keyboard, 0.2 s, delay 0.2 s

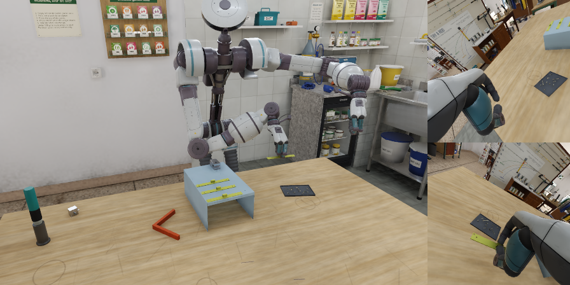R 342 634 1384, 1 100 -5, 8 -5 -100, 0, tips 24 46 132, 27 70 135, 9 56 79. L 663 478 1308, 0 100 0, 18 0 98, 1, tips 24 -43 133, 27 -74 135, 9 -54 92. Base. Camera 752, 0 37 93, 100 1 0

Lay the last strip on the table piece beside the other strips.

R> a24 r11 s15
